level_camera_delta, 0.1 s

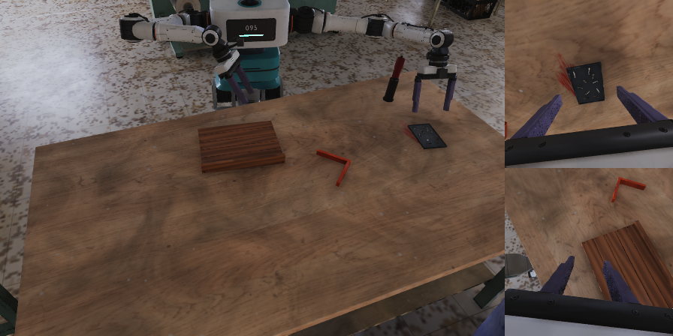R -17 785 1196, 48 86 -17, -33 0 -94, 62. L 711 829 1177, 4 93 -38, 100 0 10, 118. Base. Camera 1693, 0 70 71, 100 0 0

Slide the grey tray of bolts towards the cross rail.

R500500500 L499526486500498500500
